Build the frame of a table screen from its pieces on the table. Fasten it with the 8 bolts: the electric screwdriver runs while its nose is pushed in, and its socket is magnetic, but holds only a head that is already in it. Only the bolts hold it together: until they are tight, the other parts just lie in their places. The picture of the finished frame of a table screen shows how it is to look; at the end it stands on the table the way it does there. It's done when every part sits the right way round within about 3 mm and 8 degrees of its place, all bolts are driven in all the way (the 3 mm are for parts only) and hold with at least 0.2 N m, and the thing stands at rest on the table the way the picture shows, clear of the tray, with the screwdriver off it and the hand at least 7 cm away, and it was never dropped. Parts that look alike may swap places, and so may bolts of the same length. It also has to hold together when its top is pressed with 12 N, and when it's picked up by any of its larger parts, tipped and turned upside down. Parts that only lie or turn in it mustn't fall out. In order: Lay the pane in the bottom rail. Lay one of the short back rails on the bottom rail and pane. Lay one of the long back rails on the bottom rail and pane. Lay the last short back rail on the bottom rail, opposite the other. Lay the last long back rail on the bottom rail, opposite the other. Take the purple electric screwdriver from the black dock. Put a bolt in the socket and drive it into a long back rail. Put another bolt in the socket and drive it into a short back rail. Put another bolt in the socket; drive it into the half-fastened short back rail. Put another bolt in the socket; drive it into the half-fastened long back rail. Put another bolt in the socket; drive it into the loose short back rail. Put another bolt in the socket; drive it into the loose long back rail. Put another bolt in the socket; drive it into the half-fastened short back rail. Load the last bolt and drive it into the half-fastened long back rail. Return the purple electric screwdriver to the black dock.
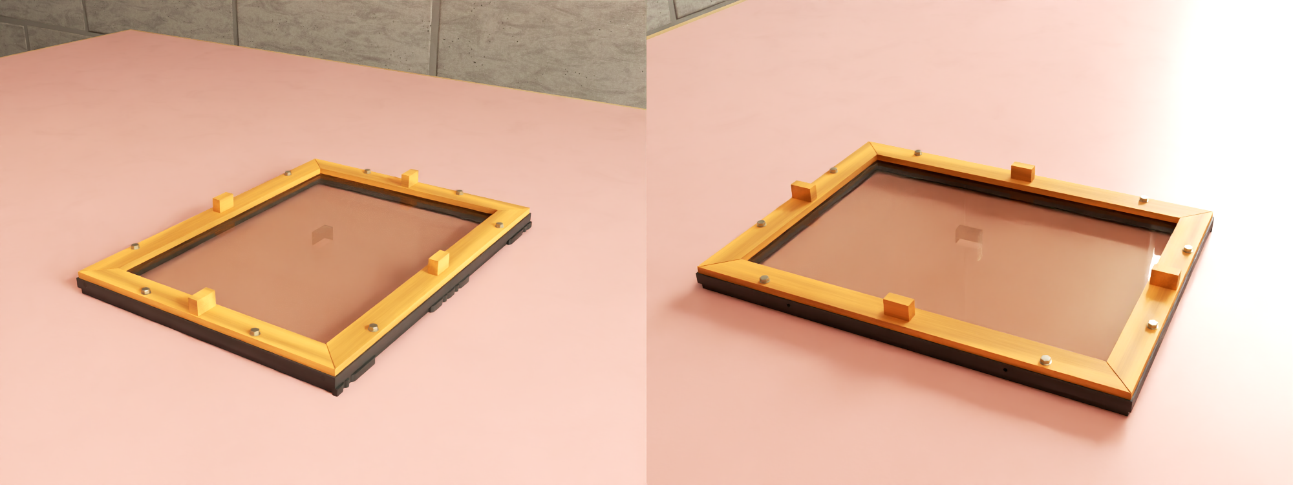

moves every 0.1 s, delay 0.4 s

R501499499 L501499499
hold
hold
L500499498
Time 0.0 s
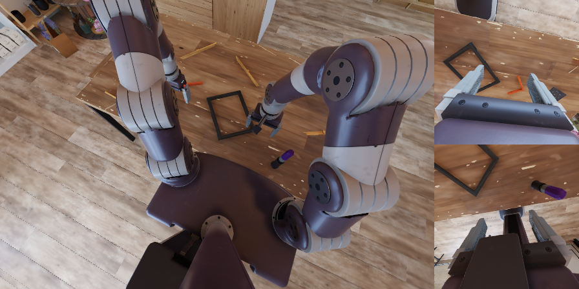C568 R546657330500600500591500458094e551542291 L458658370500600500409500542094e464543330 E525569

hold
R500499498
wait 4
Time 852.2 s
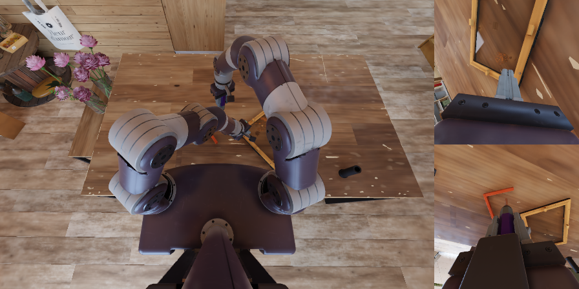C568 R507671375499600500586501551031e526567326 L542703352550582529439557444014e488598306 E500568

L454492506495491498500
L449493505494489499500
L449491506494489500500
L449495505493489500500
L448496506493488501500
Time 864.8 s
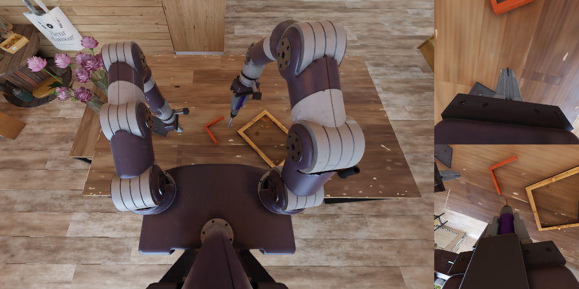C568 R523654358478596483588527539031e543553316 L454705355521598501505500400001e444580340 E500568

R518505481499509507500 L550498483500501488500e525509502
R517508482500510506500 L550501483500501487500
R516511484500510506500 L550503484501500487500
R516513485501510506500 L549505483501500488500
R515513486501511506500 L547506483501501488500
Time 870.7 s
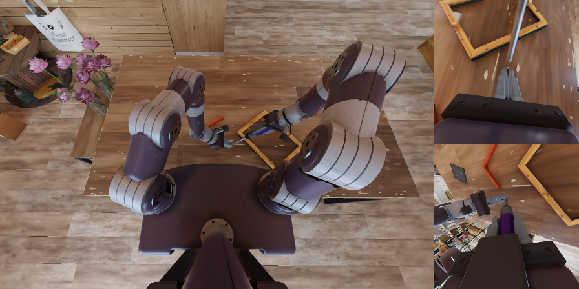C568 R544671336444583500583556501031e567559311 L519708335568573500501500400001e480596336 E500568

R497501499 L499499499
hold
R498500499
hold
hold
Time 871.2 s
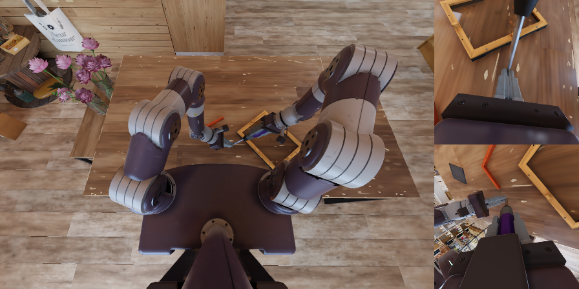C568 R543674335444583500583556500031e566561312 L519708335568573500501500400001e479596336 E500568

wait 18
R499498499
hold
hold
hold
R498499499
hold
hold
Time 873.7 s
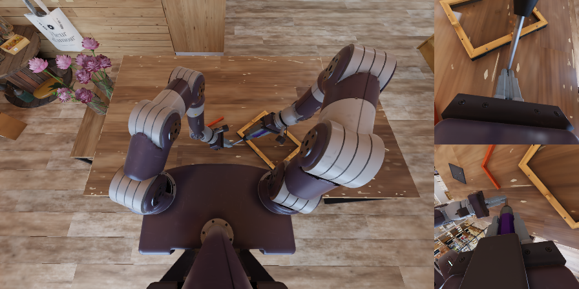C568 R542674335444583500583556500031e566561312 L519708335568573500501500400001e480596336 E500568

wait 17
R498499498
hold
hold
hold
hold
hold
R499498498
hold
R499499499
hold
hold
hold
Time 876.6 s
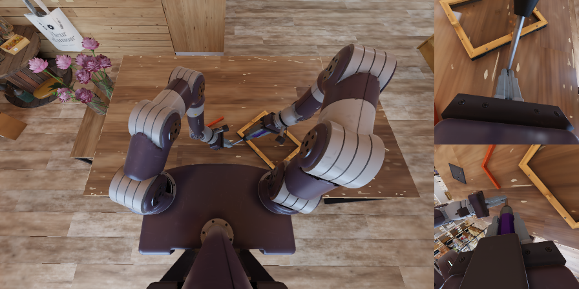C568 R542674335444583500583556500031e566561312 L519708335568573500501500400001e480596336 E500568

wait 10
R499498499501498500500
R498499499505492500500
R498499498509486501500
R499499498511484501500
R499499499511484500500
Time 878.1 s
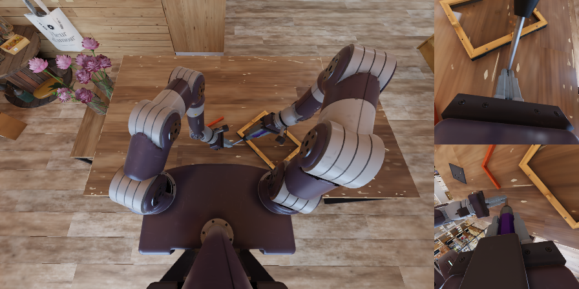C568 R542674335444583500583556501031e566561312 L519708335568573500501500400001e480596336 E500568

R498499499511484500500
R498499499511483500500
R499499499511484501500
R499498499511484501500
R499499498511484500500
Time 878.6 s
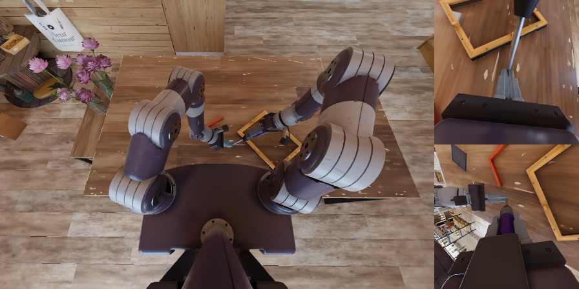C568 R542674335444583500579553531031e566562311 L519708335568573500501500400001e480596336 E500568

R499499498511483500500
R499499499510484500500
R498499499510484500500
R499499499511484500500
R499499498511484500500
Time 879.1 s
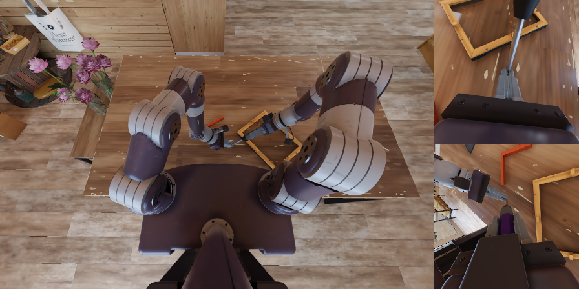C568 R542674335444583500564544563031e565563309 L519708335568573500501500400001e479596336 E500568

R499499498510484500500
R498499499509485500500
R499499499505491500500
hold
hold
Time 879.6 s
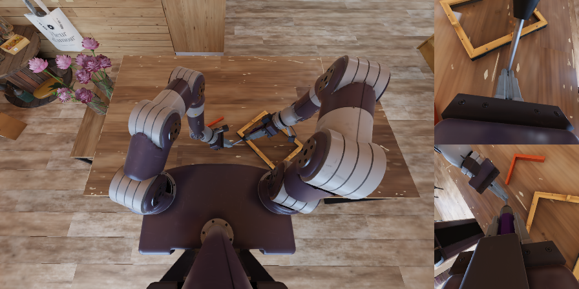C568 R542674335443582500541528587031e564564308 L519708335568573500501500400001e480596336 E500568

hold
hold
hold
hold
hold
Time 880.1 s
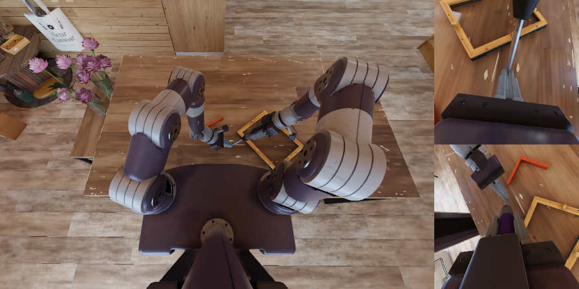C568 R542674335443582499531522592031e564564308 L519708335568573500501500400000e480596336 E500568

hold
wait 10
L500500499501500500515
L500500499501500500508
hold
L499499499
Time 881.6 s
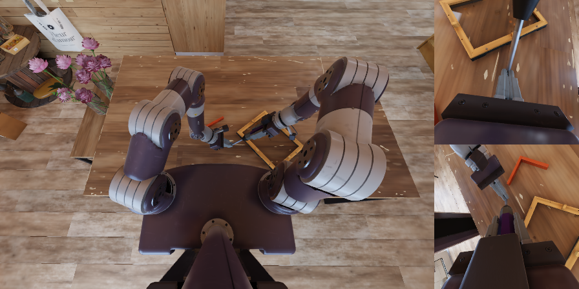C568 R542674335443582499532523592031e564564308 L519708335568573500501500400001e480596336 E500568

hold
R500497499
R500496499
R502493499
R504491500500501500500
R505489505499503498500
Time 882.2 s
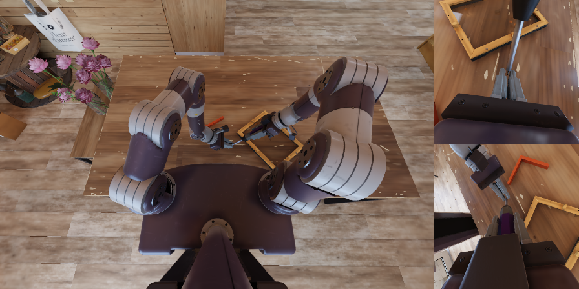C568 R542674335444583499531523592031e564564308 L519708335568573501501501400009e480596335 E500568

R505490513499506494500 L501499500
R503493522497510490500 L506500502
R501497530496515487500 L512500503500500499500
R499500537495519484500 L522502505500500498500
R497501541494521482500 L531503507500500498500
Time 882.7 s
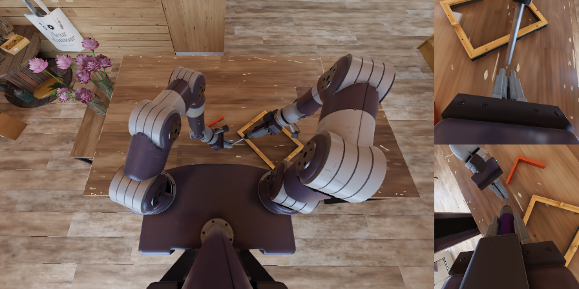C568 R544671337446584500535523591031e564562307 L519708335568573501501501400009e480596336 E500568

R496501542494522481500 L539503510500500498500
R497501541495521481500 L542503512500499498491
R497502535496518484500 L540504511501499497500
R497505528497515488500 L534506509
R498507517498510492500 L524507506
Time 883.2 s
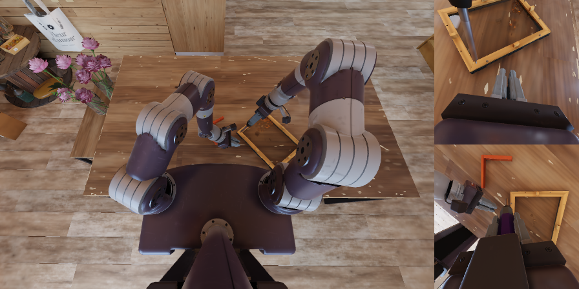C568 R544671356473596503567516573031e556558313 L531709338569572500500500400009e487598334 E500568

R499507509499505495500 L515506503500500499500
R499506503500502497500 L506505501
R499503501 L501503500
R499500499 L499501499
hold
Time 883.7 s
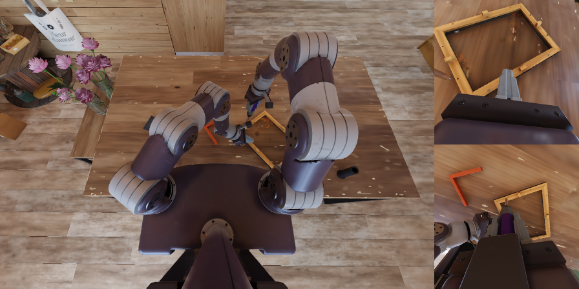C568 R543675370497600500586502551031e546563325 L549713343572570501501500400000e497605329 E500568

hold
hold
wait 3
R499498499
hold
hold
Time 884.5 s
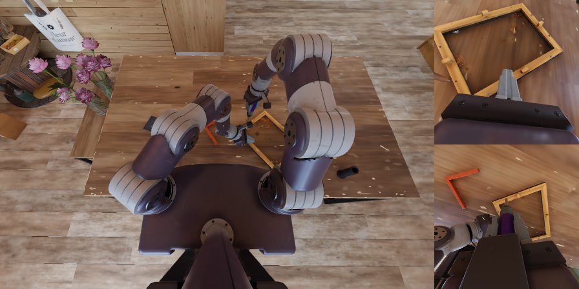C568 R543677371499600500586501550031e545565326 L550714344572570501501500400000e498607329 E500568

hold
hold
hold
hold
hold
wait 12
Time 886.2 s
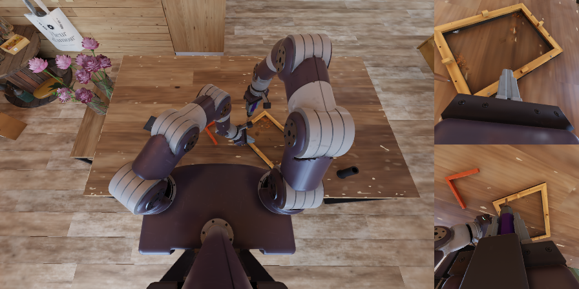C568 R543677371499600500586501550031e545565327 L550714343572570501501500400000e498607329 E500568

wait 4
L499501499
L500502499
L500504498
L499505498501500499500
L499505498
L499504498
L500502499
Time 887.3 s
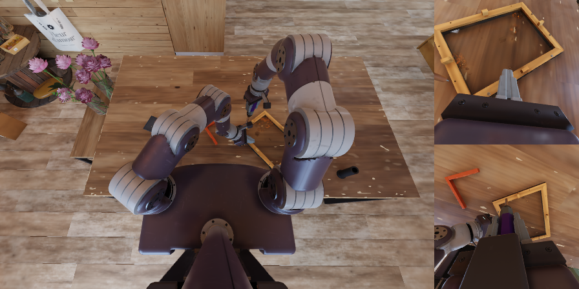C568 R543677371499600500586501550031e545565327 L550715344572569501501500400000e498608329 E500568

L499501499
L499500499
L499501499
hold
hold
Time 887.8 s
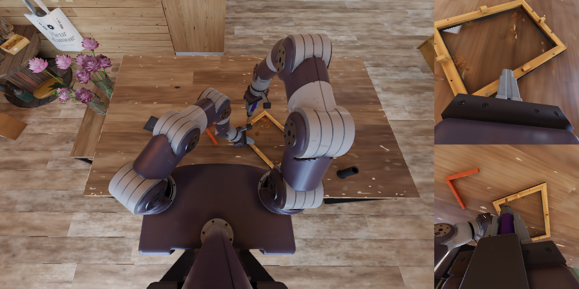C568 R543677371499600500586501550031e545565327 L550718343572569501501501400000e498611329 E500568

hold
hold
hold
hold
hold
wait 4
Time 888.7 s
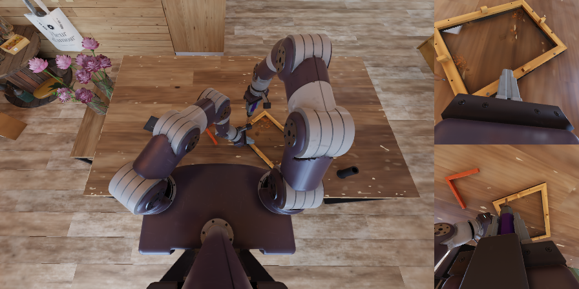C568 R543677371499600500586501550031e545565327 L550718343573569501501501400000e498611329 E500568

hold
hold
hold
hold
hold
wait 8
